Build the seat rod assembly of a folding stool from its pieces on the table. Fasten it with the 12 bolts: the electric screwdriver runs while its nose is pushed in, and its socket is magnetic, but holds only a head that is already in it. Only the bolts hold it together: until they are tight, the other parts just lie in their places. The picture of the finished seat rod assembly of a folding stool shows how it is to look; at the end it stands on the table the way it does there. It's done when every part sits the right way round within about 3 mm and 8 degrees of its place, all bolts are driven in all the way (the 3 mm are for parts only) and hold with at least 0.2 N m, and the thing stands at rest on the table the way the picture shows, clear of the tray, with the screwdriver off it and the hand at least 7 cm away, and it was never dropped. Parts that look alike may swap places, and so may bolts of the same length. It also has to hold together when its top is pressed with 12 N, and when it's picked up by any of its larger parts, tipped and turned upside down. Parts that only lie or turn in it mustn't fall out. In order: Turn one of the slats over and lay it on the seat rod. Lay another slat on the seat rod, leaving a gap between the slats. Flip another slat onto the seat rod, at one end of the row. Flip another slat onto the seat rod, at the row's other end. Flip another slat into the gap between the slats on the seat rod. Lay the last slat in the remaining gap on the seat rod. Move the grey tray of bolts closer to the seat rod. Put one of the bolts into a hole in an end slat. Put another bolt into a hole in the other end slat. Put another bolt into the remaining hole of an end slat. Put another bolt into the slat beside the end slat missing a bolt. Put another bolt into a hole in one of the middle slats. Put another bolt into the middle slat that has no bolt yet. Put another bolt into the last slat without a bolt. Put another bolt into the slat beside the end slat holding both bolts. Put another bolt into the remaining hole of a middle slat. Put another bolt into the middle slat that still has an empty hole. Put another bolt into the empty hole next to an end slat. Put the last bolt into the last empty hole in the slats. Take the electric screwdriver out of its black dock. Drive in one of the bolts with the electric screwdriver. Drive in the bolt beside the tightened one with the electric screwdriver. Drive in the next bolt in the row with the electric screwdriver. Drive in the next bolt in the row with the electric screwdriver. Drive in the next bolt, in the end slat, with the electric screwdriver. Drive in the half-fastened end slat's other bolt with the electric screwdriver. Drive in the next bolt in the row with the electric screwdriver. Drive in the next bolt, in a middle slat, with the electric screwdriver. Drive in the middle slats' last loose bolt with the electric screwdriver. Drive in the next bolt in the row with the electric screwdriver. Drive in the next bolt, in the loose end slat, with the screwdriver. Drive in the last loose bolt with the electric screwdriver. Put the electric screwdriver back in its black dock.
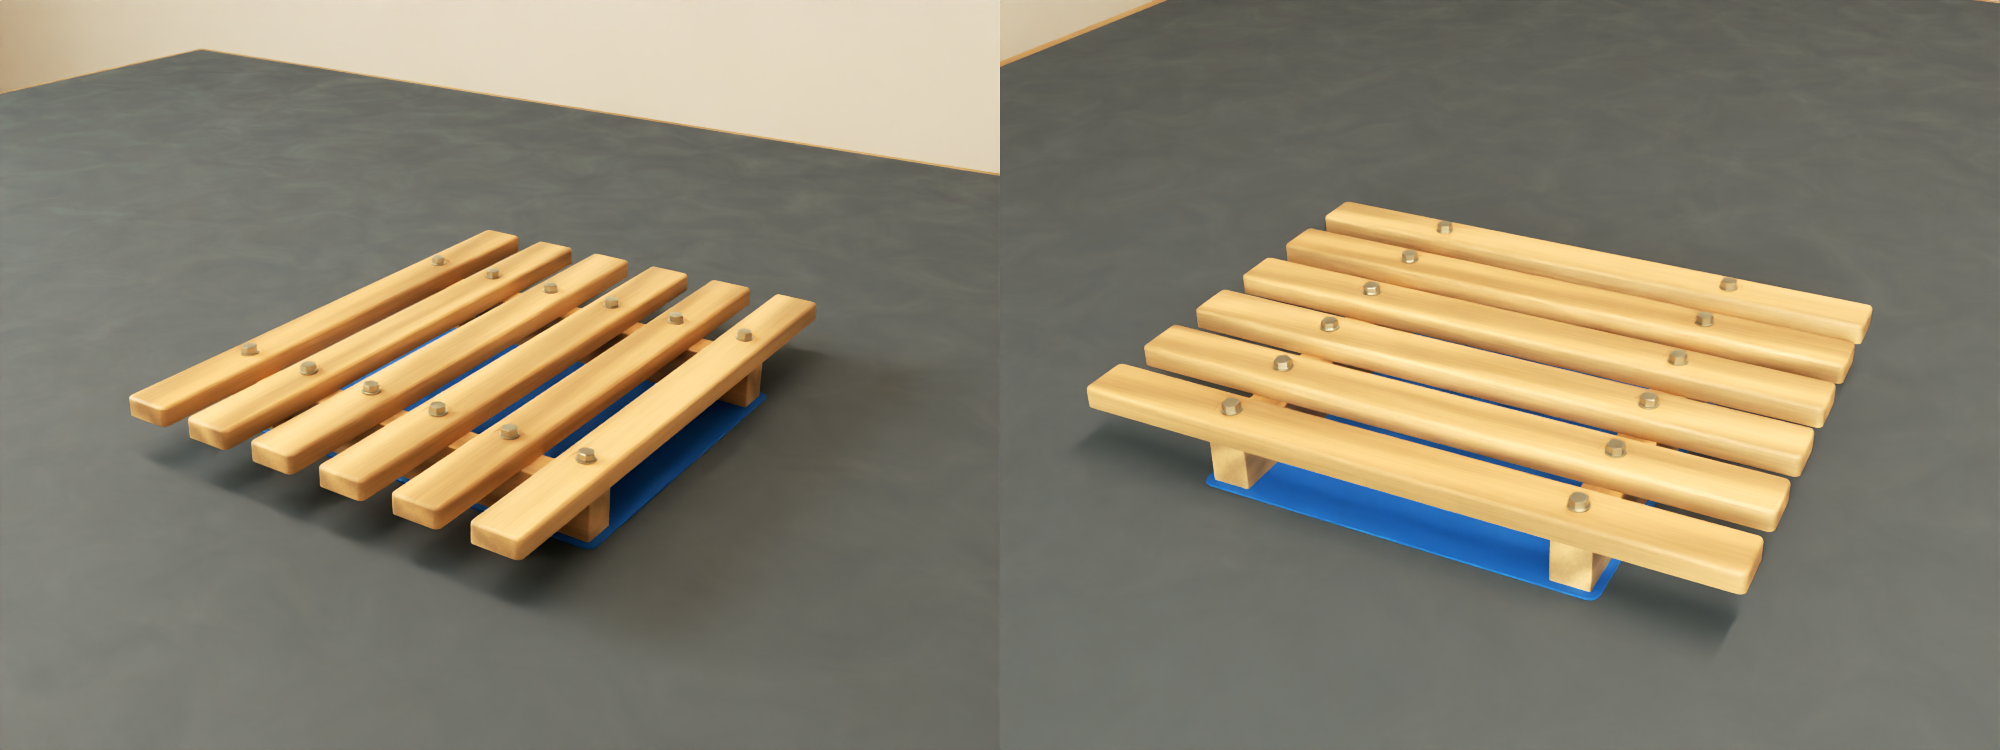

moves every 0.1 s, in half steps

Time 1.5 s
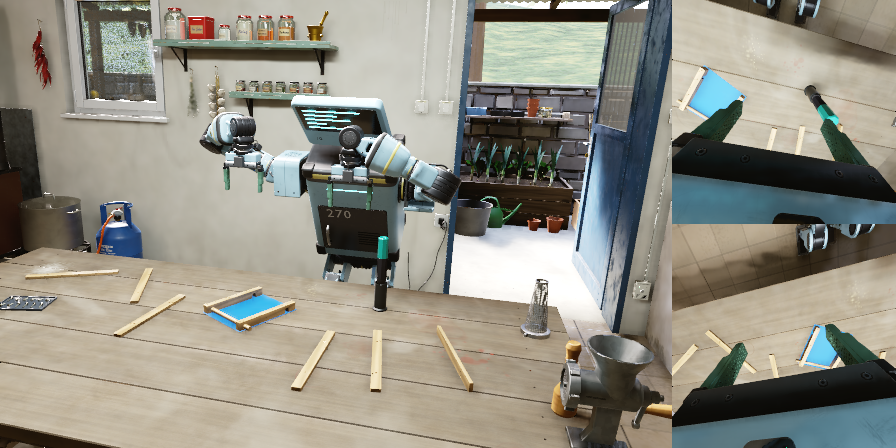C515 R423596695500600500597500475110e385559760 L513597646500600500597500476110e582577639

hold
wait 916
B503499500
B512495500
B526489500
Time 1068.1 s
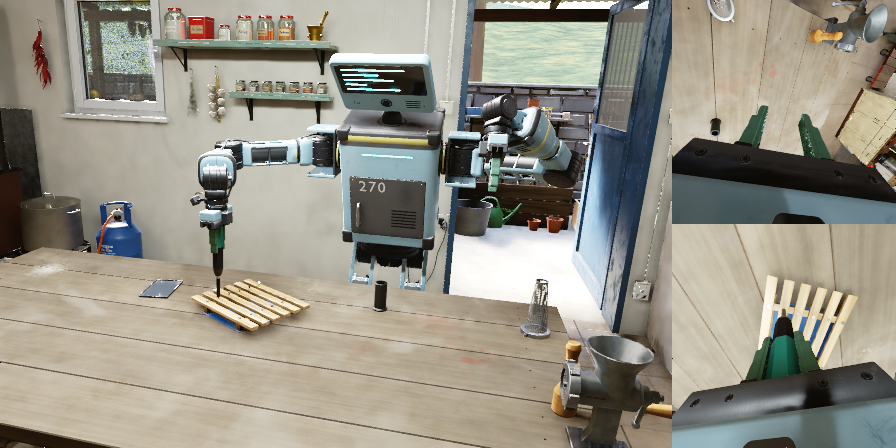C515 R415628624500600500531500595029e410566700 L605568587490591459478458412044e670560634

hold
hold
hold
R500510498
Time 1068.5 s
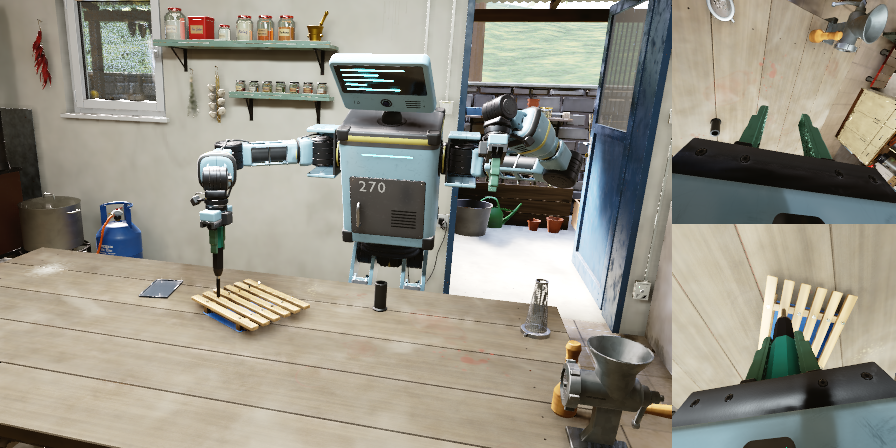C515 R415628624500600500531500595029e410566700 L605568587490591459478458412044e670560634

hold
R500510500
hold
hold
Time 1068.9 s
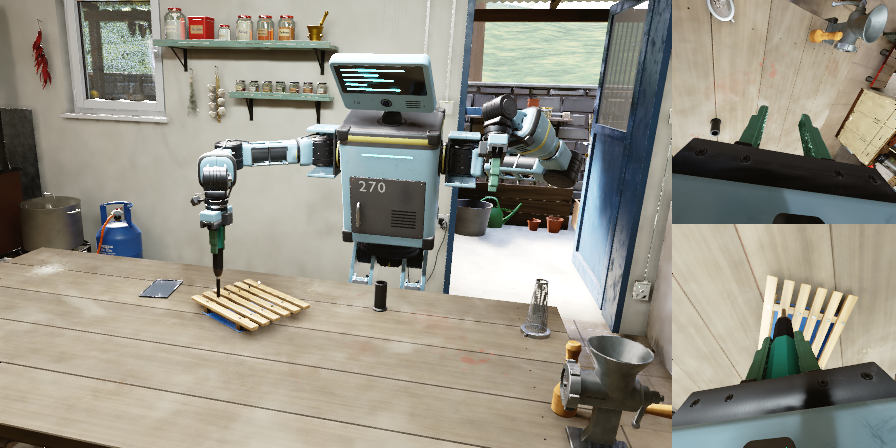C515 R415628624499600501531500595029e410566700 L605568587490591459478458412044e670560634

R500510500
hold
R498510500
hold
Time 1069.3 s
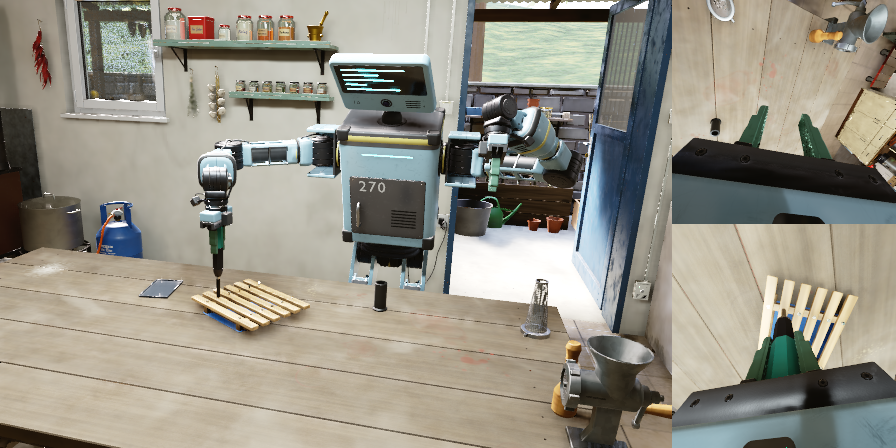C515 R414628624500600501531500595029e410566700 L605568587490591459478458412044e670560634

hold
hold
R500510500
hold
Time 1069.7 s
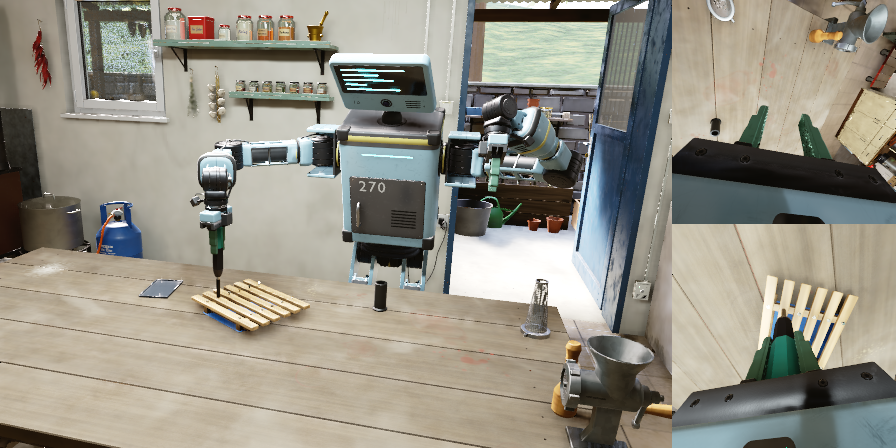C515 R414628624500600500531500595029e410566700 L605568587490591459478458412044e670560634

R500510500
hold
hold
R500510500
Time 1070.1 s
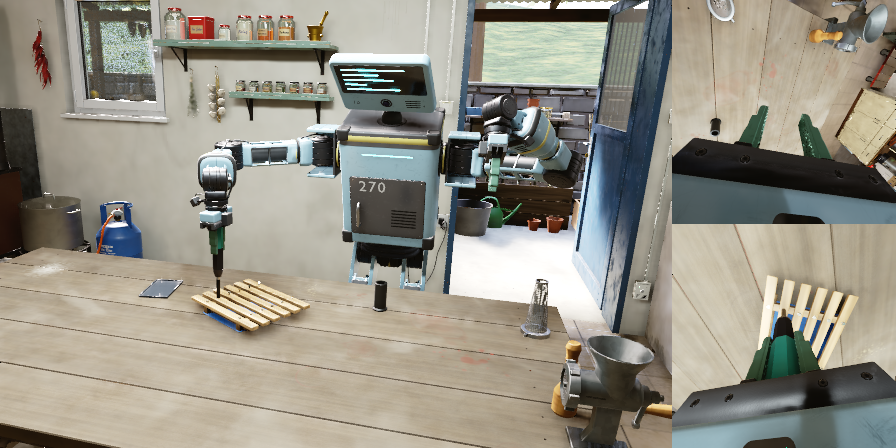C515 R415629624500600500531500595029e410567700 L605568587490591459478458412044e670560634

hold
hold
R500510500
hold
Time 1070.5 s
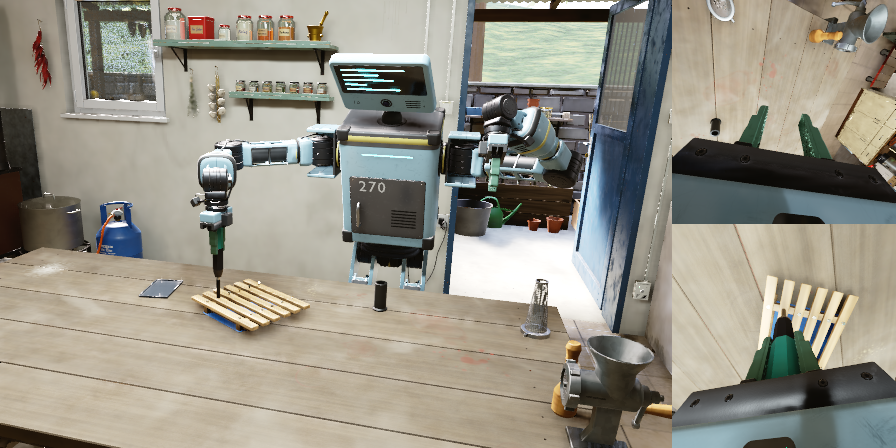C515 R415629624499600500531500595029e410567700 L605568587490591459478458412044e670560634

hold
R500510498
hold
hold
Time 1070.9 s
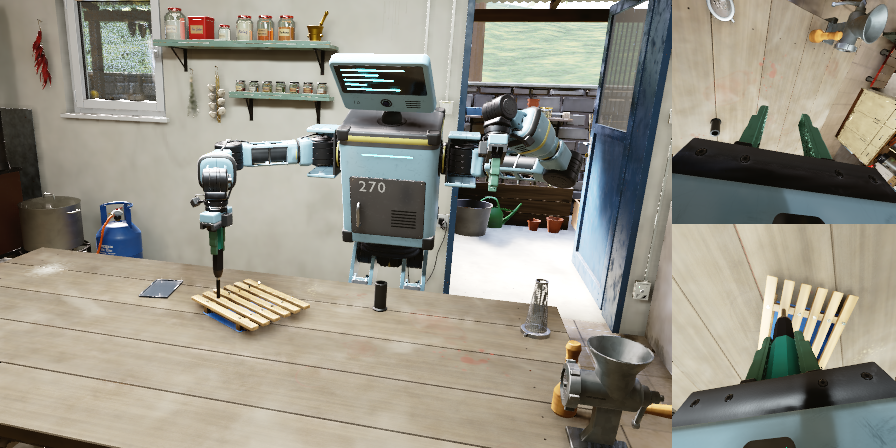C515 R415629624500600501531499595029e410567700 L605568587490591459478458412044e670560634

hold
hold
hold
hold
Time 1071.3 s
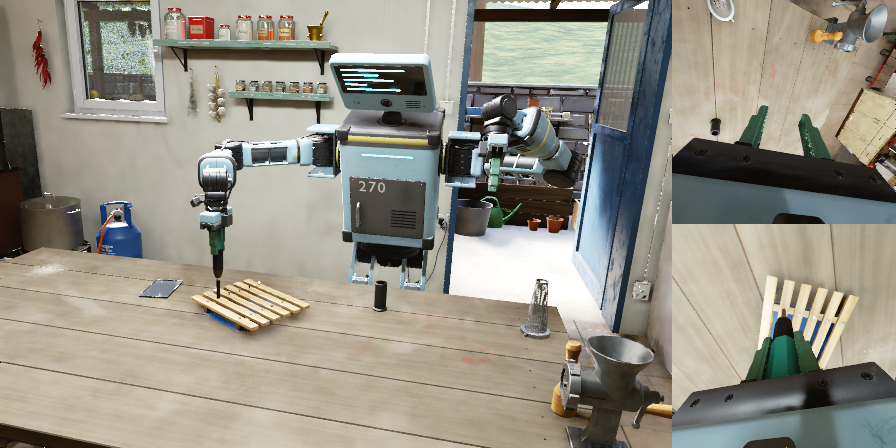C515 R414629624499600501531499595029e410567700 L605568587490591459478458412044e670560634

hold
hold
R500508500
hold
hold
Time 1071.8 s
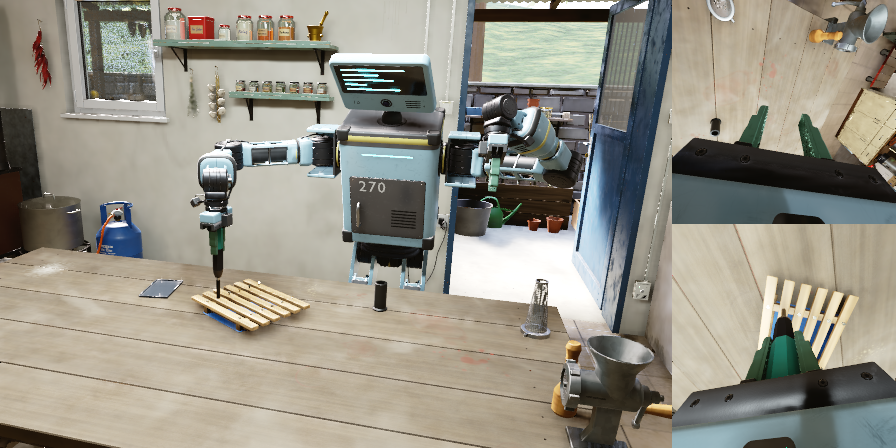C515 R415629624499600501531500595029e410567700 L605568587490591459478458412044e670560634

hold
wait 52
R500506500
R500498500
R500490500
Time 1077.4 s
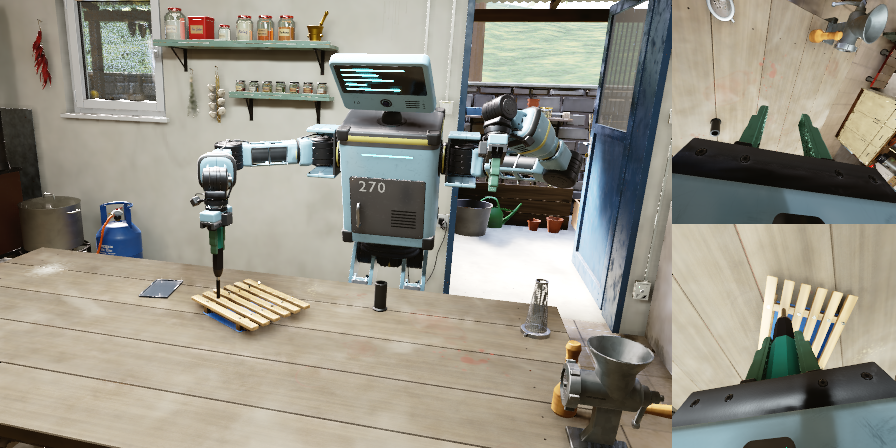C515 R415628624499600501531500595029e410566700 L605568587490591459478458412044e670560634

R500480500
R505468505
R519470517
R528484528
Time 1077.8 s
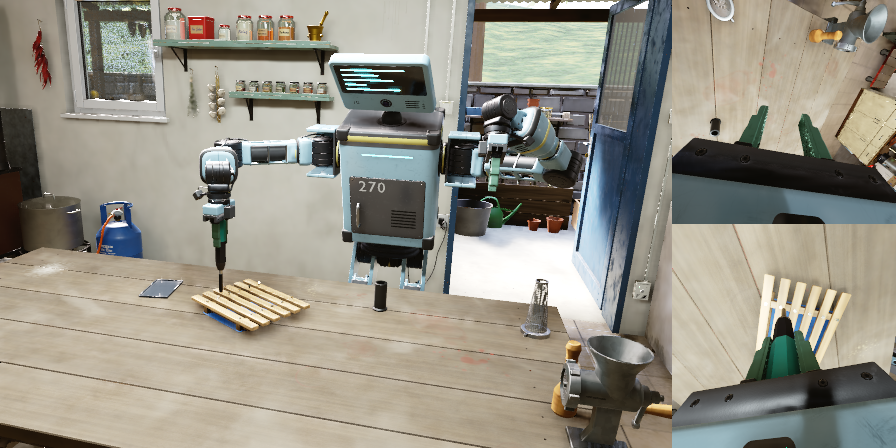C515 R417623626500600500531500595029e409565702 L605568587490591459478458412044e670560634

R531496532
R526504526
R515510516
R505512507
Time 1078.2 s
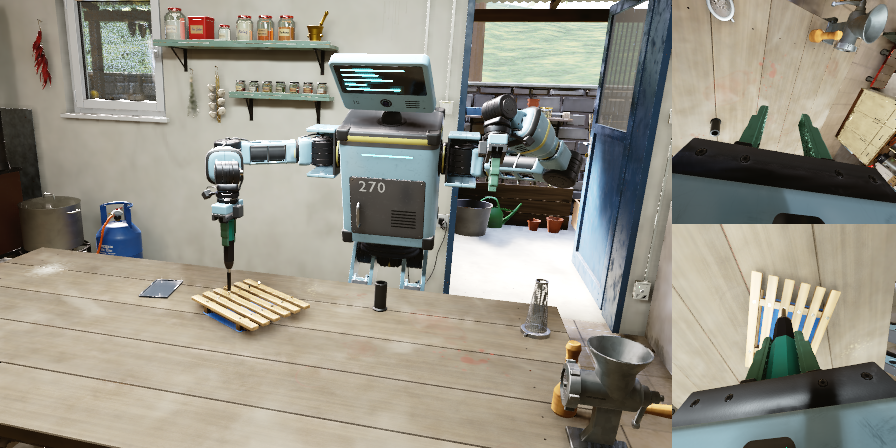C515 R422625631500600500531500595029e408565707 L605568587490591459478458412044e670560634

R500512502
R500510500
R500508500
R500512500
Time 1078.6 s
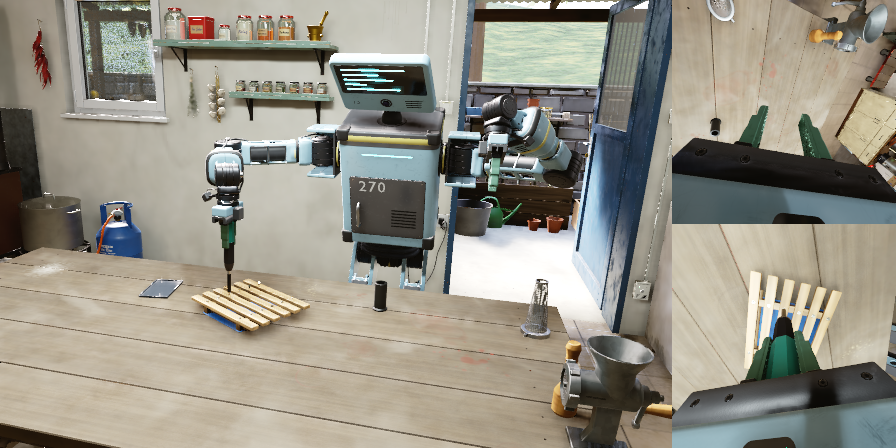C515 R422626631499600500531500595029e408566707 L605568587490591459478458412044e670560634

R498514500
R498514500
R498514502
hold
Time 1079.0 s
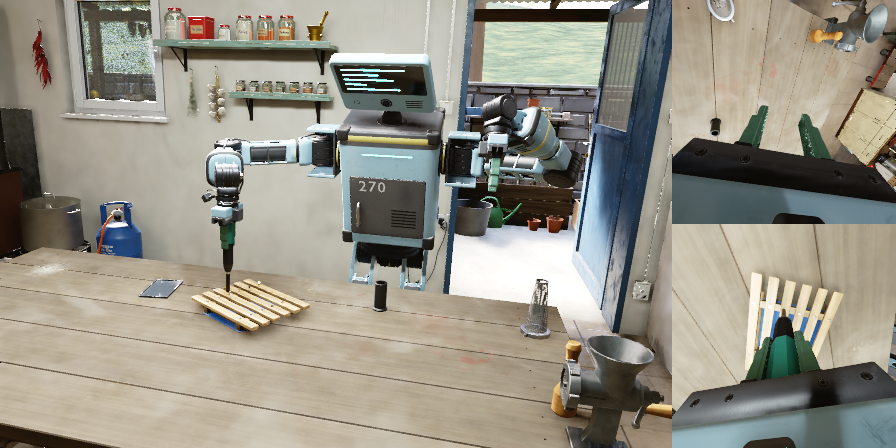C515 R421627631498600500531500595029e408566707 L605568587490591459478458412044e670560634

R502514502
hold
hold
hold
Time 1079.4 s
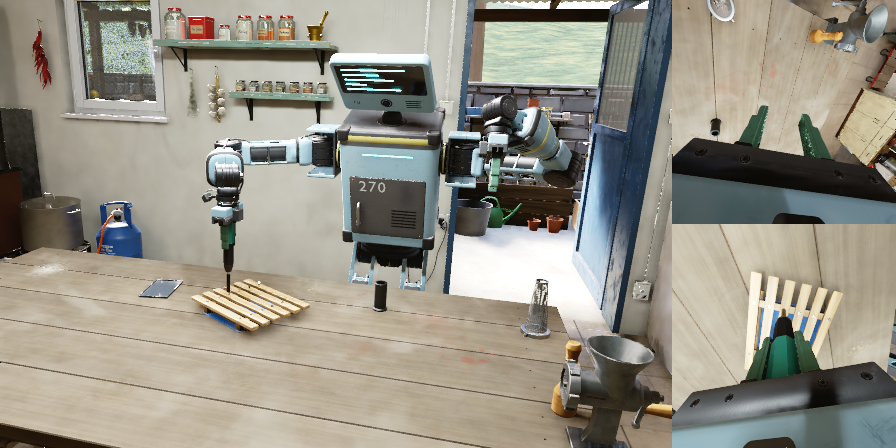C515 R421627631498600500531500595029e408566707 L605568587490591459478458412044e670560634

R500516502
hold
hold
hold
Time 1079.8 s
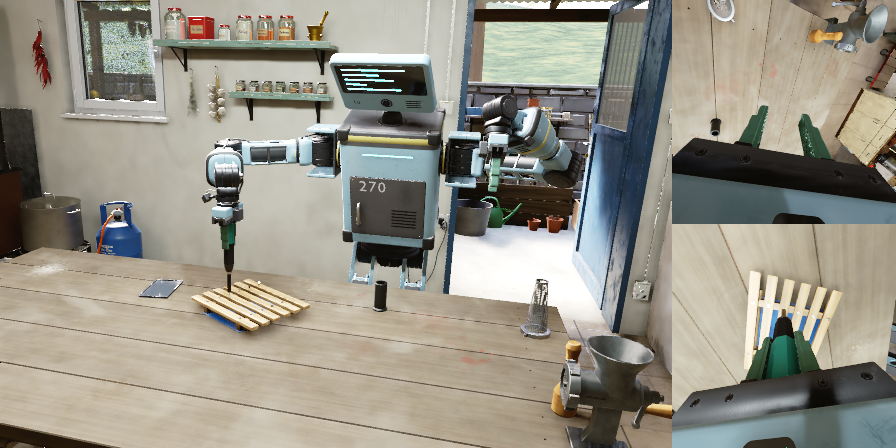C515 R421627631499600500531500595029e408566707 L605568587490591459478458412044e670560634

R498516502
hold
hold
hold
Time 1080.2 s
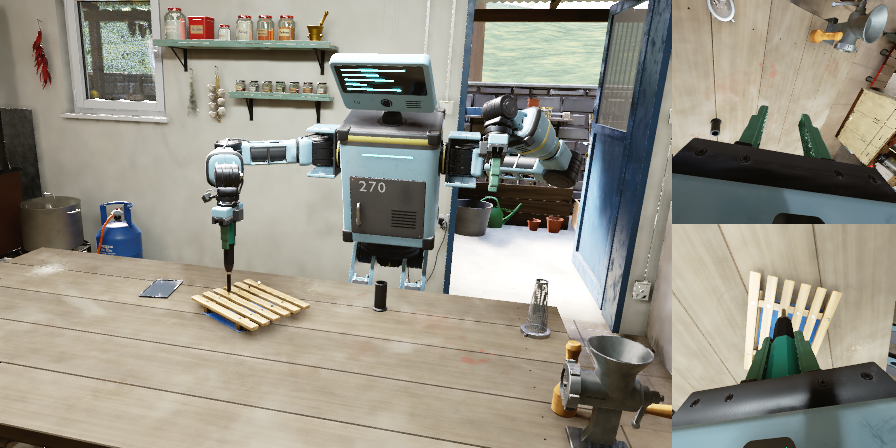C515 R421627631499600500531500595029e408566707 L605568587490591459478458412044e670560634

R500516500
hold
R498518500
hold
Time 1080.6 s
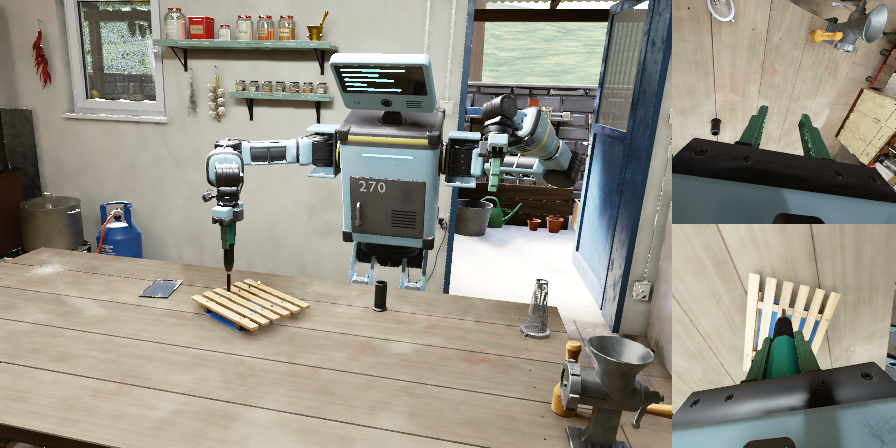C515 R422627632499600502531498595029e408566706 L605568587489591459478458412044e670560634

hold
hold
hold
R500520502
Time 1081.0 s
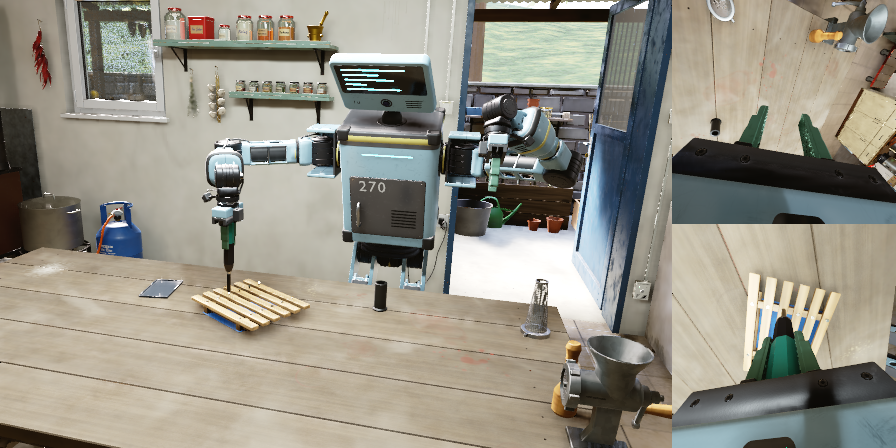C515 R422627632500600502531498595029e408566706 L605568587490591459478458412044e670560634

hold
hold
R494520503
hold
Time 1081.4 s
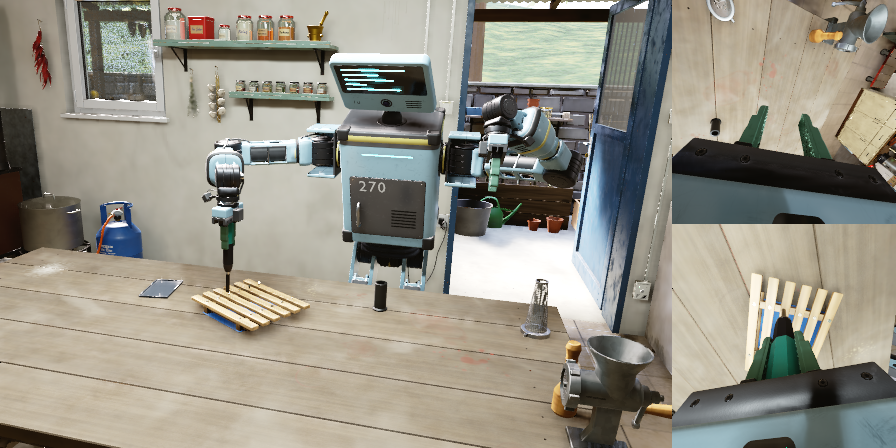C515 R421627632498600501531500595029e408566707 L605568587490591459478458412044e670560634

hold
hold
R493522497
hold
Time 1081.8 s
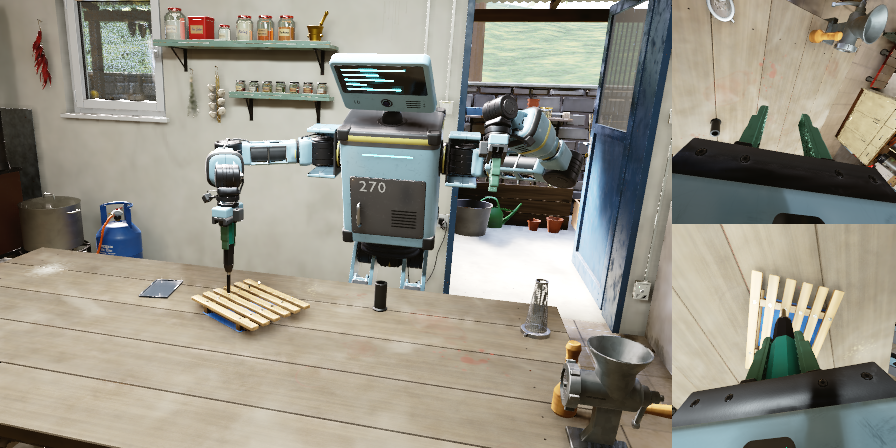C515 R421627631498600500531501595029e408566707 L605568587489591459478458412044e670560634

hold
hold
R497524494
hold
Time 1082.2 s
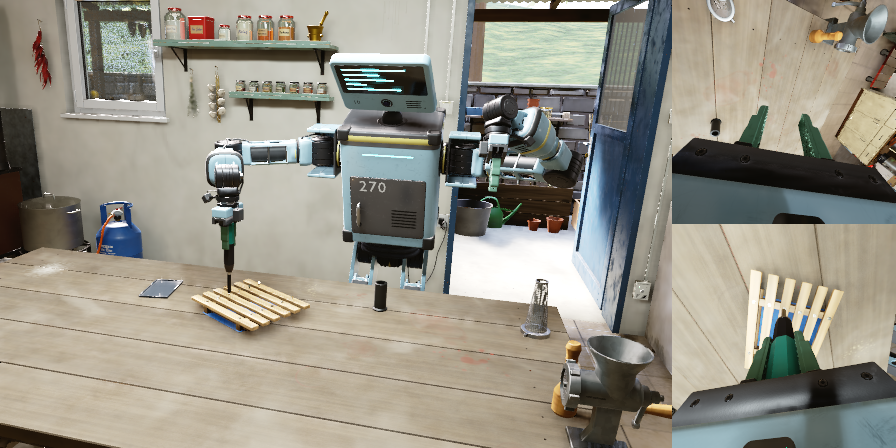C515 R421627631499600499531501595029e408566707 L605568587489591459478458412044e670560634

hold
hold
hold
hold
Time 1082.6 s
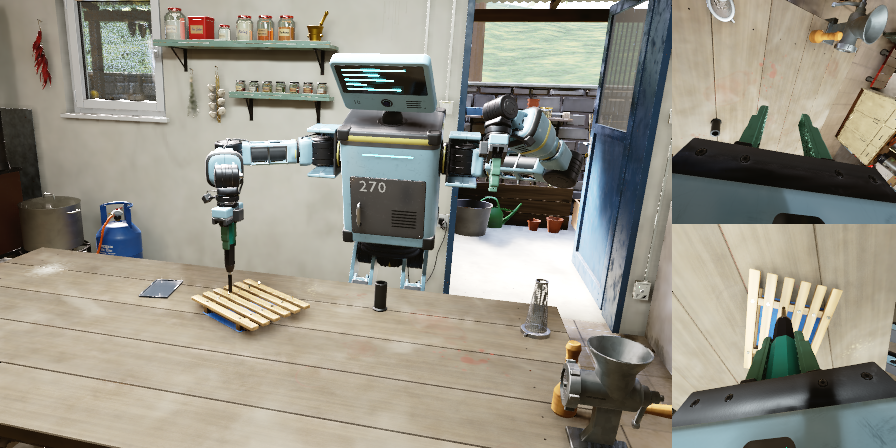C515 R422627631500600499531501595029e408566706 L605568587489591459478458412044e670560634

hold
hold
hold
hold
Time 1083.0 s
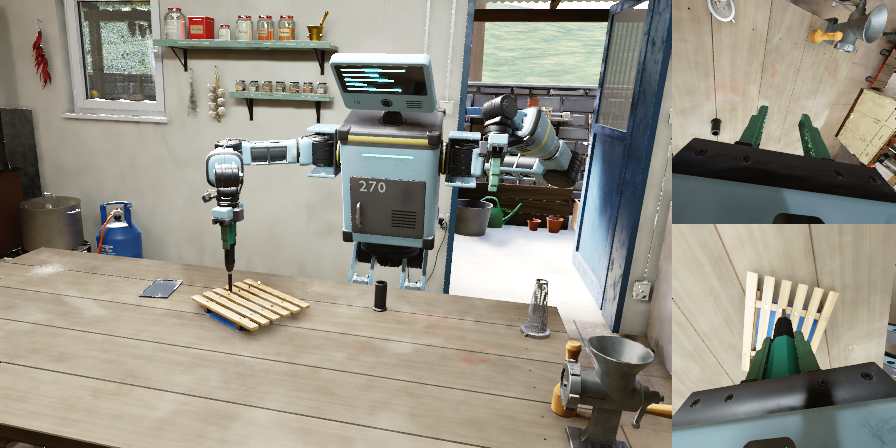C515 R422627632501600502531498595029e408566706 L605568587489591459478458412044e670560634

hold
hold
hold
hold
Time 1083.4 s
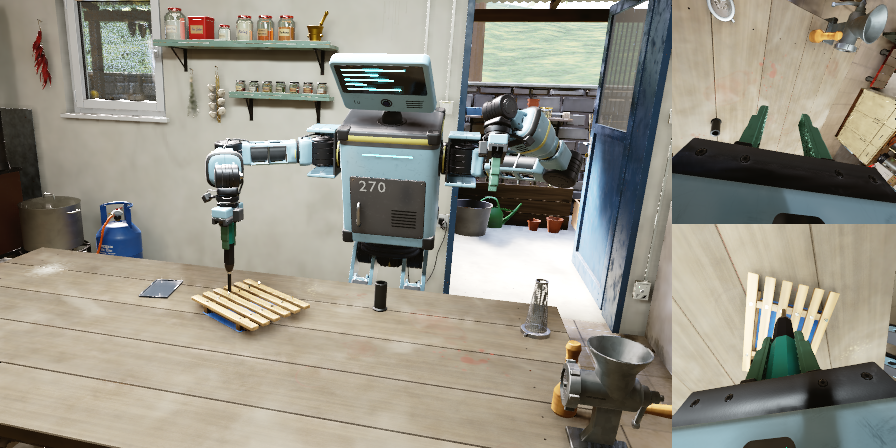C515 R422627632501600502531498595029e408566706 L605568587489591459478458412044e670560634

hold
hold
hold
hold
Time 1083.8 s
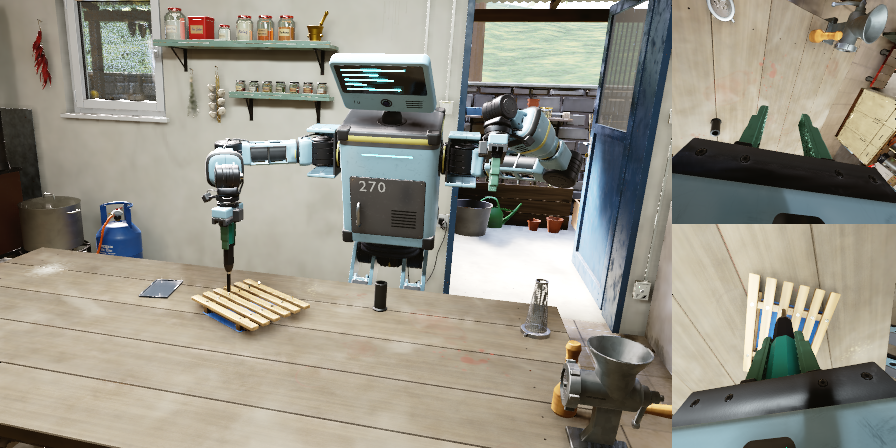C515 R421627632500600502531498595029e408566706 L605568587489591459478458412044e670560634

hold
hold
hold
hold
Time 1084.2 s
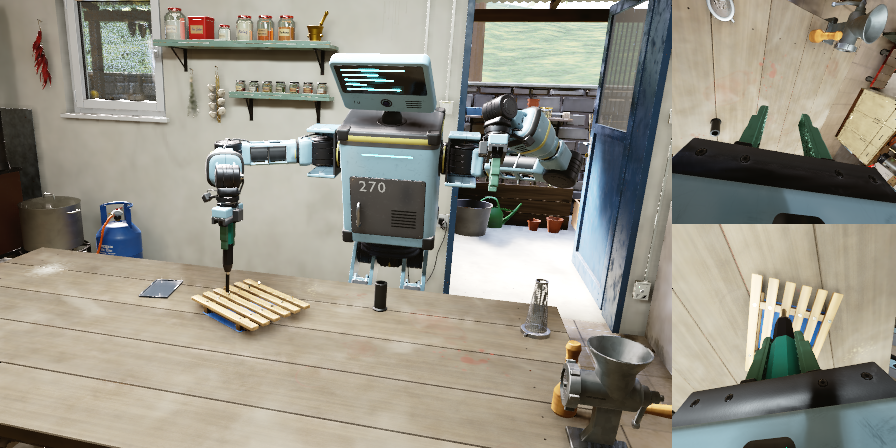C515 R421627632498600501531500595029e408566707 L605568587489591459478458412044e670560634

hold
hold
hold
hold
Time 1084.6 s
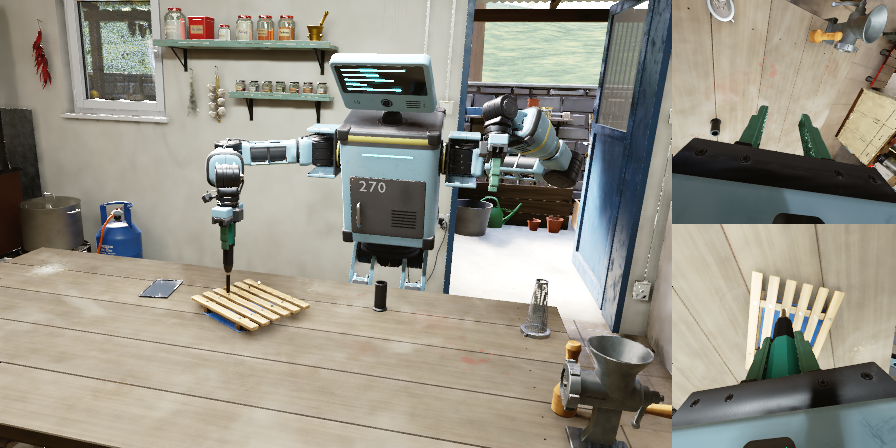C515 R421627631498600500531501595029e408566707 L605568587489591459478458412044e670560634

hold
hold
hold
hold
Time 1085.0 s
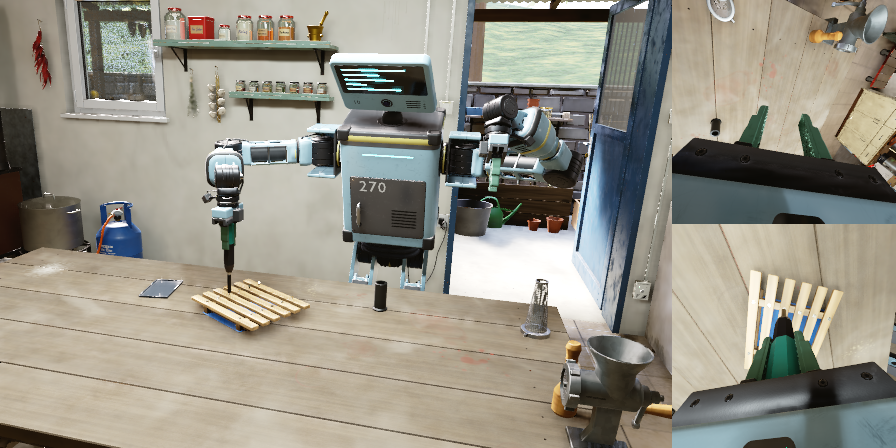C515 R421627631499600500531501595029e408566706 L605568587489591459478458412044e670560634

hold
hold
hold
hold
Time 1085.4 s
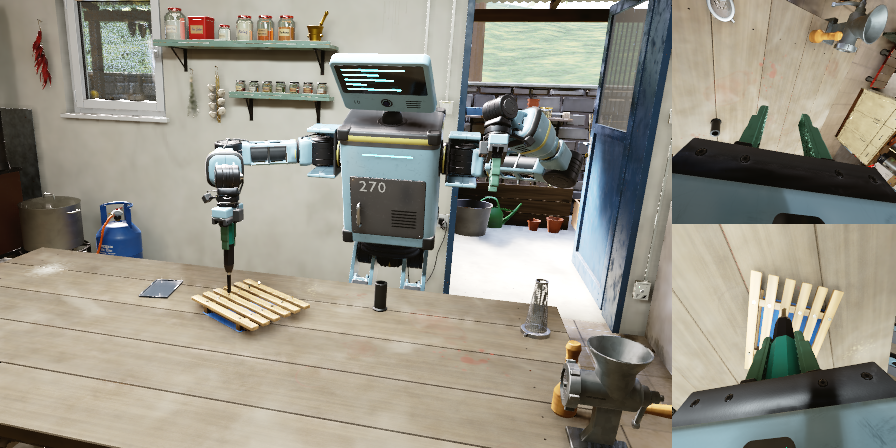C515 R421627631499600500531500595029e408566707 L605568587489591459478458412044e670560634

hold
hold
hold
hold
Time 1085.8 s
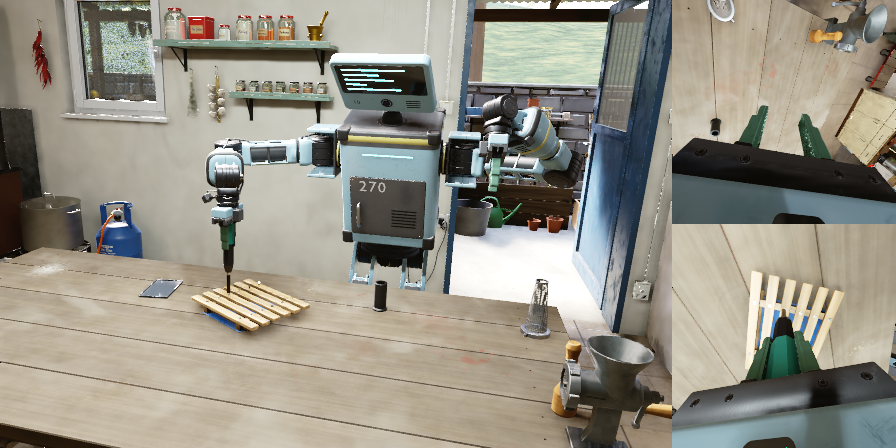C515 R421627631498600500531501595029e408566707 L605568587489591459478458412044e670560634

hold
hold
hold
hold
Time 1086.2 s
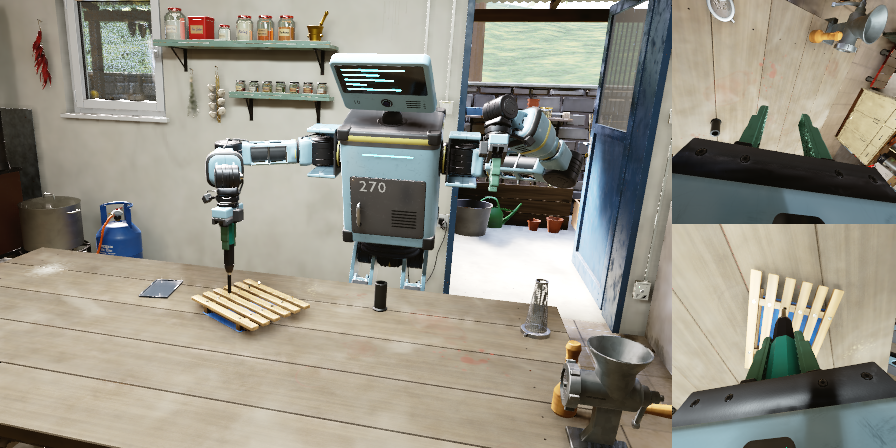C515 R421627630499600499531502595029e408566707 L605568587489591459478458412044e670560634

hold
hold
hold
hold
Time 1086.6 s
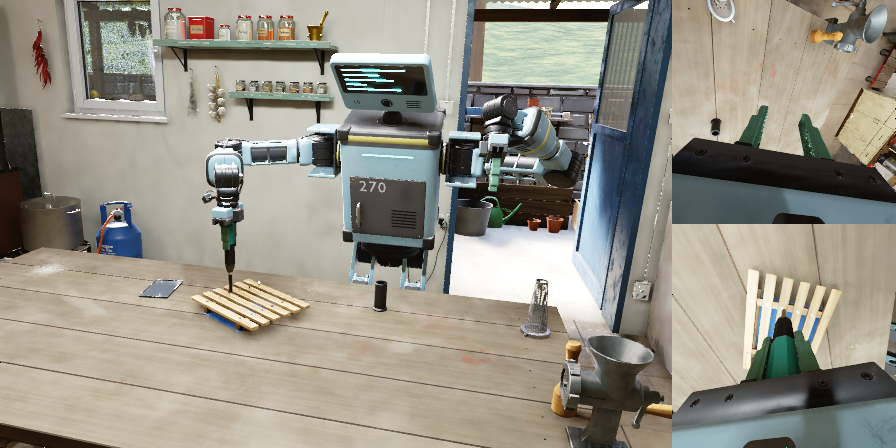C515 R422627631500600500531500595029e408567706 L605568587489591459478458412044e670560634

hold
hold
hold
hold
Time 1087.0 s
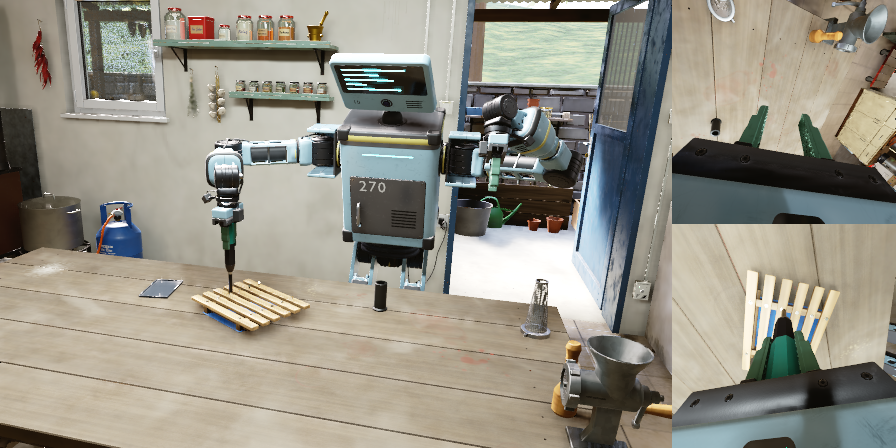C515 R422627631501600501531499595029e408566706 L605568587489591459478458412044e670560634

hold
hold
hold
hold
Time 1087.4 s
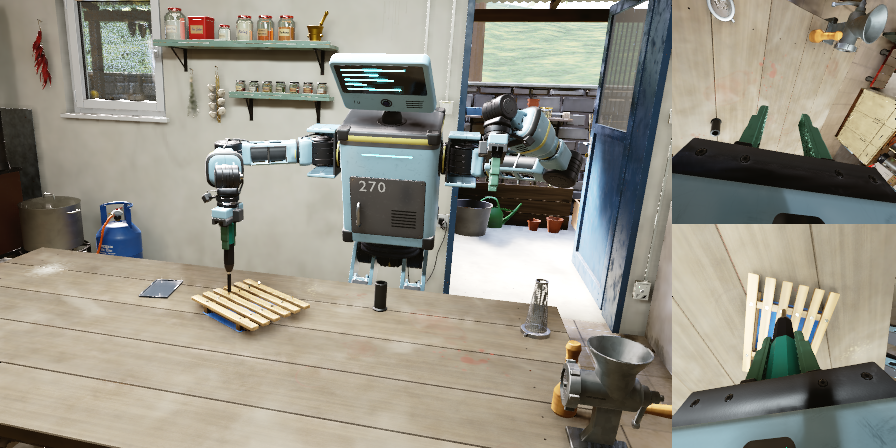C515 R422627632500600502531498595029e408566706 L605568587489591459478458412044e670560634

hold
hold
hold
hold
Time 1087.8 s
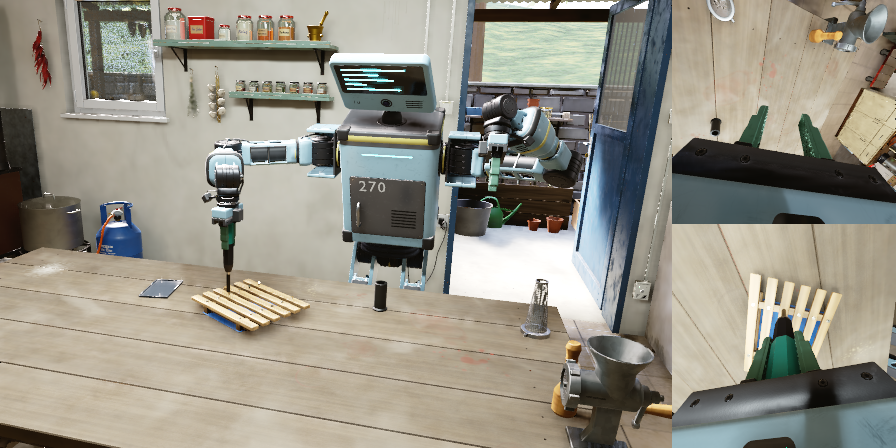C515 R421627632499600502531499595029e408566706 L605568587489591459478458412044e670560634

hold
hold
hold
hold
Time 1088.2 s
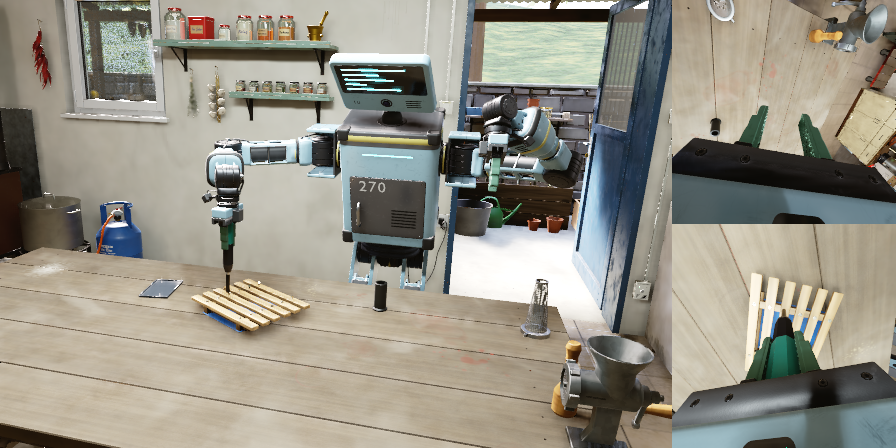C515 R421627631498600501531500595029e408566707 L605568587489591459478458412044e670560634

hold
hold
hold
hold
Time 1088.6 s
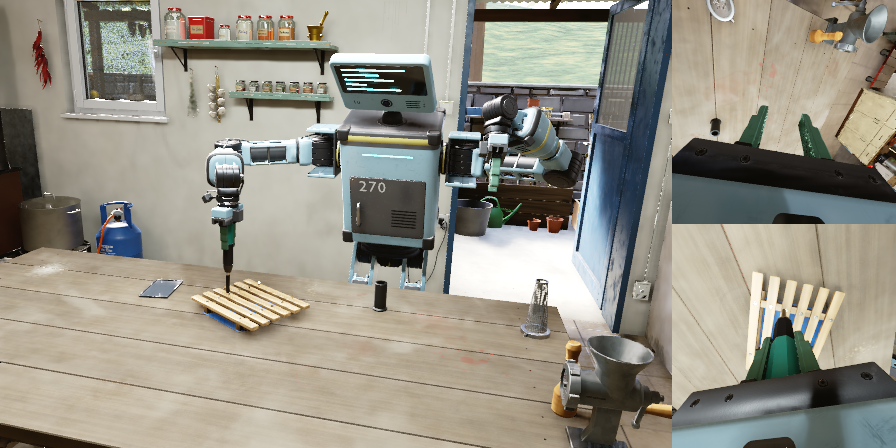C515 R421627631497600500531501595029e408566707 L605568587489591459478458412044e670560634

hold
hold
hold
hold
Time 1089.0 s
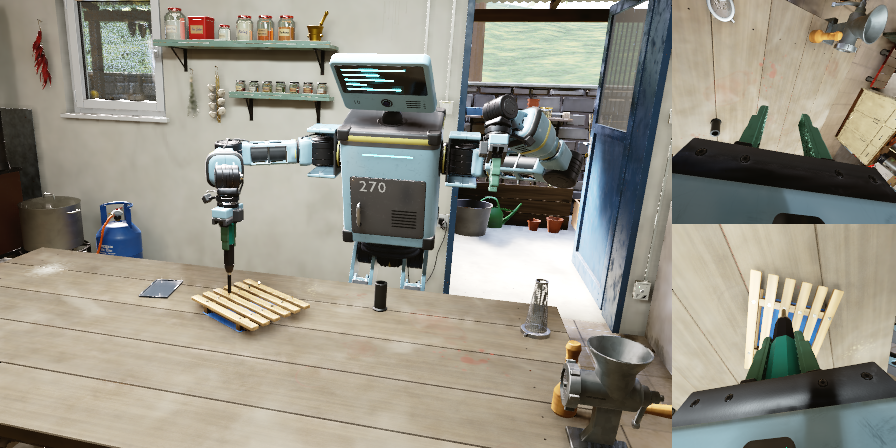C515 R421627631499600499531501595029e408567707 L605568587489591459478458412044e670560634

hold
hold
hold
hold
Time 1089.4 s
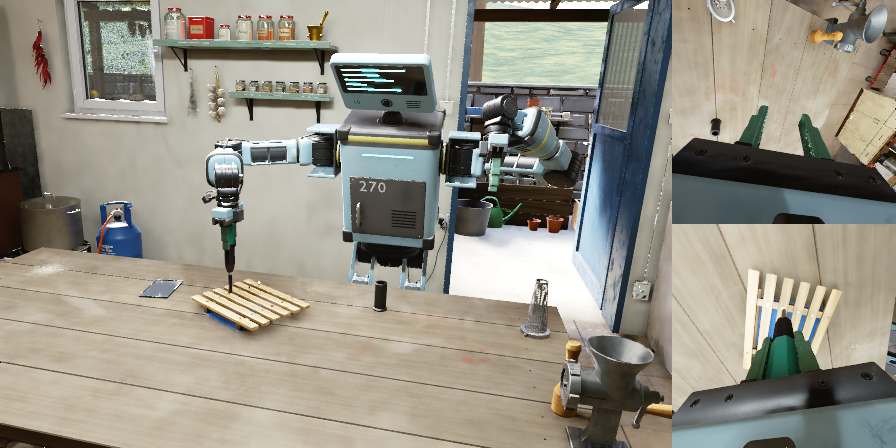C515 R422627631500600500531500595029e408567706 L605568587489591459478458412044e670560634

R494518501
R499512506
R504504501
R502496498
